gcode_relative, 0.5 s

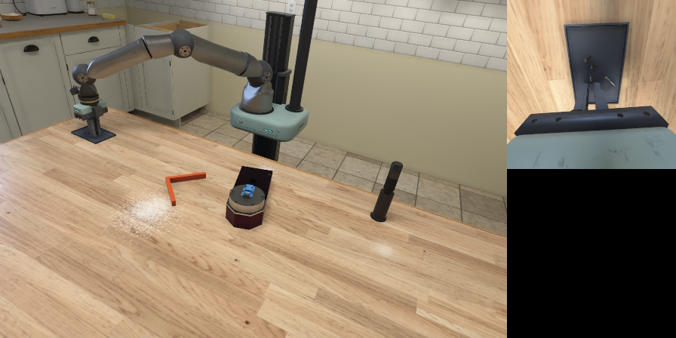R 592 -422 23, 1 0 -100, -100 -1 -1, 11. Base. Camera 1331 615 617, -77 -36 -53, -47 88 8

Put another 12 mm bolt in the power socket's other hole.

G91 G1 X1.1 Y-0.4 Z-8.8 A-0.5 B0.1 C-0.5 S10.9
